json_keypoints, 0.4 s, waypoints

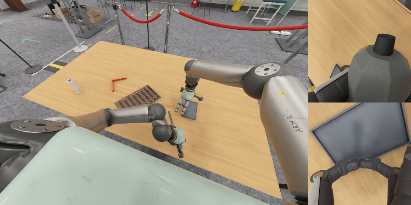R 594 -45 15, -9 -10 -99, -94 35 5, 0, tips 0 -9 128, 23 91 139, 0 6 130, -23 93 138. L 332 -70 45, 29 -49 -82, -40 71 -57, 0, tips 0 4 140, 23 33 49, 0 18 74, -23 33 49. Base. Head 20 55. Camera 123 25 639, 54 20 -82, 35 -94 0
{"right": {"points": [604.8, -32.8, 133.7, 603.6, -48.0, 14.2, 584.9, -41.1, 15.2], "thumb": [0.0, -8.7, 128.4], "index": [23.0, 91.1, 138.6], "middle": [0.0, 5.8, 130.0], "ring": [-23.0, 92.5, 137.6]}, "left": {"points": [297.6, -10.3, 143.3, 328.5, -62.4, 39.2, 336.5, -76.7, 50.6], "thumb": [0.0, 4.1, 139.6], "index": [23.0, 33.0, 49.2], "middle": [0.0, 17.6, 74.2], "ring": [-23.0, 33.4, 48.8]}, "base": [0.0, 0.0, 0.000], "head": [0.354, 0.959]}

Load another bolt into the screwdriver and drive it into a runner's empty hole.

{"right": {"points": [617.4, 18.4, 168.2, 613.9, 3.6, 48.8, 596.3, 13.0, 49.8], "thumb": [0.0, -7.4, 127.3], "index": [23.0, 91.4, 138.1], "middle": [0.0, 1.6, 127.5], "ring": [-23.0, 89.5, 139.3]}, "left": {"points": [297.6, -10.3, 144.0, 328.4, -62.0, 39.7, 336.5, -76.3, 51.1], "thumb": [0.0, -3.3, 137.1], "index": [17.0, -12.0, 21.2], "middle": [6.0, -11.4, 21.3], "ring": [-17.0, -14.6, 19.8]}, "base": [-0.1, 0.2, 0.000]}
